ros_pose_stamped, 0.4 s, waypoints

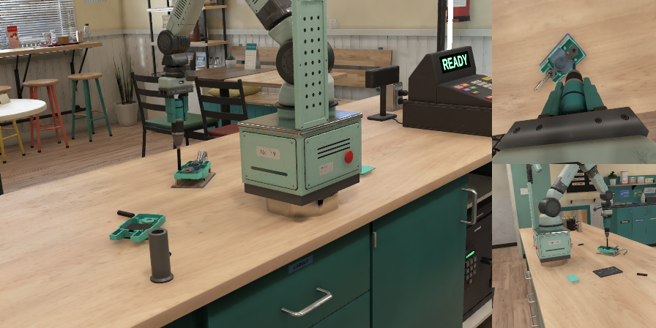R 435 44 204, 1 3 -100, 0 100 3, 36. Camera -1038 1251 552, 68 -69 -26, -72 -69 -5
pose: {position: {x: 0.4347, y: 0.0439, z: 0.2042}, orientation: {x: 0.002, y: 1.000, z: 0.014, w: 0.007}}
gripper: {position: 0.0362}

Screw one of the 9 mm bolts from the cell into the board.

pose: {position: {x: 0.4343, y: 0.0435, z: 0.2014}, orientation: {x: 0.002, y: 1.000, z: 0.013, w: 0.007}}
gripper: {position: 0.0002}
